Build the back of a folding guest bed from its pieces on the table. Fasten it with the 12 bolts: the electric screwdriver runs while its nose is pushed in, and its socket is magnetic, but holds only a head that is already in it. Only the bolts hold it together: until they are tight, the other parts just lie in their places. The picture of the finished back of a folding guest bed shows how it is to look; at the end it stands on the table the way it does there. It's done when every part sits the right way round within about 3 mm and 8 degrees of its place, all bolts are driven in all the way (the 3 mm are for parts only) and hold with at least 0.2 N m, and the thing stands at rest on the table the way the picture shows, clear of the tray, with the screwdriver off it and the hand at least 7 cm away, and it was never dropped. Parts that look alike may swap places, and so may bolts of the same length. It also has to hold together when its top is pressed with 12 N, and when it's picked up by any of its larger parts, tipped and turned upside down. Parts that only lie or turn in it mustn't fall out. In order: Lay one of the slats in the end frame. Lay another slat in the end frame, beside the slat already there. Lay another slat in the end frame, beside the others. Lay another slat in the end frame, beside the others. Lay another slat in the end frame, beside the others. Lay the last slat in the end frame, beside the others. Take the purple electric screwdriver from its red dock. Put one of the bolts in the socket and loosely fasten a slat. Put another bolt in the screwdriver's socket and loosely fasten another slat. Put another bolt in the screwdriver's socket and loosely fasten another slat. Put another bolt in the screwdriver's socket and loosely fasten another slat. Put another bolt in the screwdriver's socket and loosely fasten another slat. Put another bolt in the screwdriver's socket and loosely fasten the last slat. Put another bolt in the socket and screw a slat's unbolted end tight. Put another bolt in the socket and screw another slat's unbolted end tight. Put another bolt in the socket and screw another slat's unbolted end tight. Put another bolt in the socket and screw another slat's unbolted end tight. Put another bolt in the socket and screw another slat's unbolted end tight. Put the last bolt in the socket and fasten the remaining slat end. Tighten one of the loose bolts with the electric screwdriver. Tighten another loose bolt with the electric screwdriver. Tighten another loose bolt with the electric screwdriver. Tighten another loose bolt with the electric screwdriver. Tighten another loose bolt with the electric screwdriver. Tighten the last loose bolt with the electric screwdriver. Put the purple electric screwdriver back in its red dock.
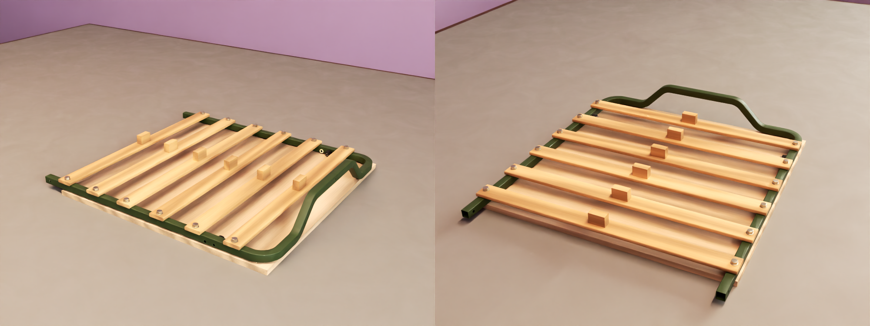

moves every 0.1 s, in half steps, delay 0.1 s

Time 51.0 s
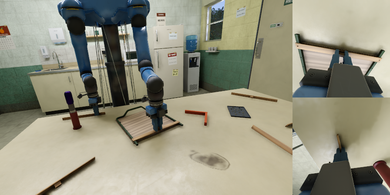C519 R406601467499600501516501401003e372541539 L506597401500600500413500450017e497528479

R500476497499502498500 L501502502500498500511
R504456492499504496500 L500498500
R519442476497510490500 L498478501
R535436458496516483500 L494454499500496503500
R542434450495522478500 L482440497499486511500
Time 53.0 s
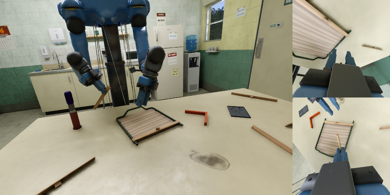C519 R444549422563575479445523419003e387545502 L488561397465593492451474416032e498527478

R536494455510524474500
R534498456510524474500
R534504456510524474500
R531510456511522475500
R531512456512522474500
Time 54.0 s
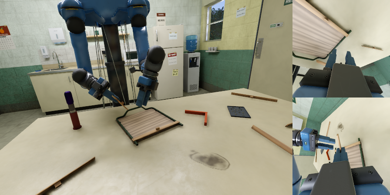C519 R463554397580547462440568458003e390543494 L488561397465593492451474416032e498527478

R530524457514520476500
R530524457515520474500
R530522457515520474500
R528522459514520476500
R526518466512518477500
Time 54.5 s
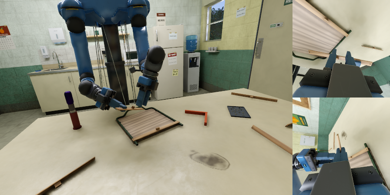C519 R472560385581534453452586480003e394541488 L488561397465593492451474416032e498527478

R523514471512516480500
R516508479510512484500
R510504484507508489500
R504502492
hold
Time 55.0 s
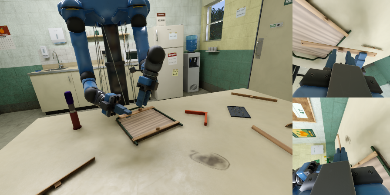C519 R477562378580527446464593493003e397539484 L488561397465593492451474416032e498527478

hold
hold
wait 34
L498508501
L496520501
L493528501
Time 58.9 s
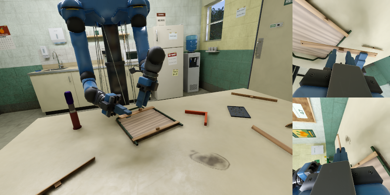C519 R477563378580527446464593493003e397539483 L488563398465593492451474416032e498527478

L492526499
L493518501
hold
hold
L500498500499500498468
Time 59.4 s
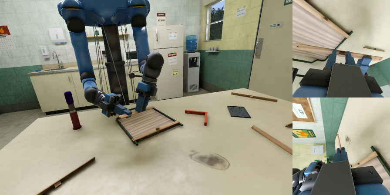C519 R477563378580527446464593493003e397539483 L486567397465593492451474416032e497528479

hold
hold
hold
hold
hold
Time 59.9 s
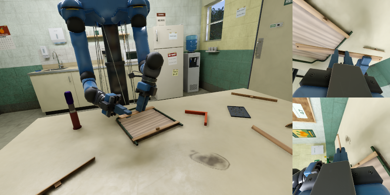C519 R477563379580527446464593493003e397539483 L486567397465593491451474417017e497528479

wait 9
R499498498500500500519
hold
hold
hold
hold
R501500502
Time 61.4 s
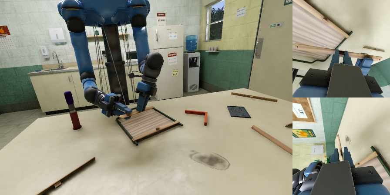C519 R477562378580527446464593493022e397539483 L486567397465593492451474417017e497528479

R500500503
R491498508
R480494514
R472492520
R469490523
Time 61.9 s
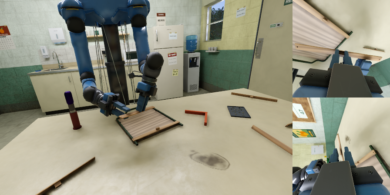C519 R474562380580527446464593493022e396540485 L487567397465593492451474417017e497528479

R472490520
R480492514
R491496508
R498498501
hold
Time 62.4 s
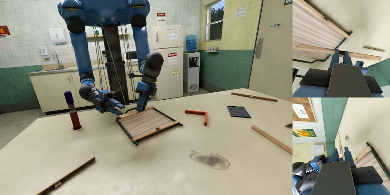C519 R468560384580527446464593493022e393542491 L486567397465593492451474417017e497528479

hold
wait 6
L504506505500504497500
L509516511501510494500
L515528519498516488500
L523538522499522483500
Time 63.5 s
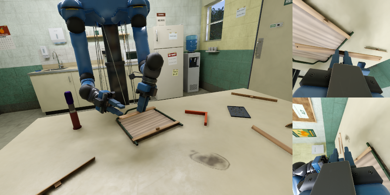C519 R469560384580527446464593493022e393542491 L487569398467594493448476418017e497528480

L526546525499526480500
L527548527498528478500
L529546526498528478500
L529544526499528477500
L528540524498526478500
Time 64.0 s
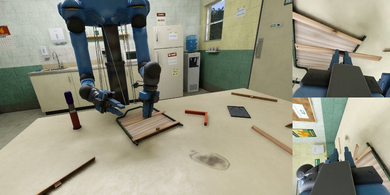C519 R469560384580527446464593493022e393542491 L494581405484599498426486434017e495532485

L525538524498522481500
L518528519499518486500
L511520514500512490500
L506510508501506494500
hold
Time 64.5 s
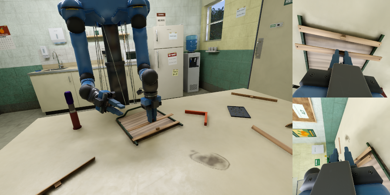C519 R469560384580527446464593493022e393542491 L500590411499600499414498450017e494535490

hold
L500500500500500500500
hold
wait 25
L500510500
L500526500498502501500
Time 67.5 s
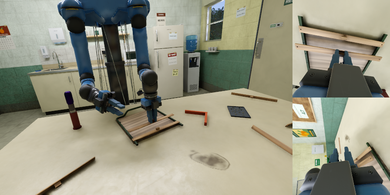C519 R469560384580527446464593493022e393542491 L500591411500600499413499451017e494535491

L500532500
L500526500
L500514500
hold
L501504502
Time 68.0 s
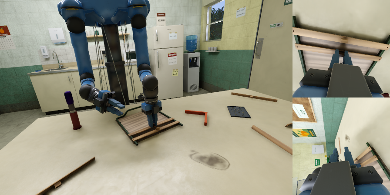C519 R469560384580527446464593493022e393542491 L501597411500600498413499451017e494535491

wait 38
L501504502500500500514
L501504502500500500511
hold
hold
L500502500
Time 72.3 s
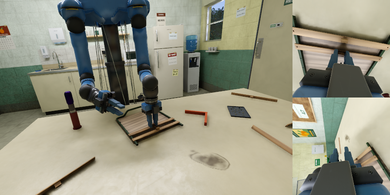C519 R468560384580527446464593493022e393542491 L501597411500600498413499451029e494535491

hold
L498496501
L498482501
L500464500
L502448499
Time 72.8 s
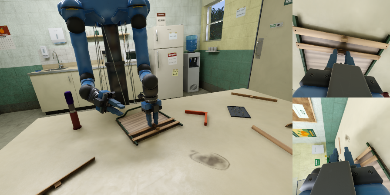C519 R469560384580527446464593493022e393542491 L501595411500600498413499451028e494535491

L502446499
L500458500
L498474501
hold
L500498500
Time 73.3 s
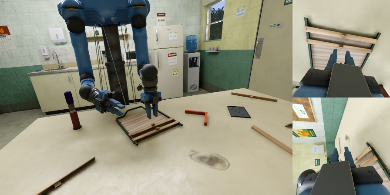C519 R469560384580527446464593493022e393542491 L501584411500600498413499451028e494535491

L501500502
hold
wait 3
B501505500
B504516500
B508530500
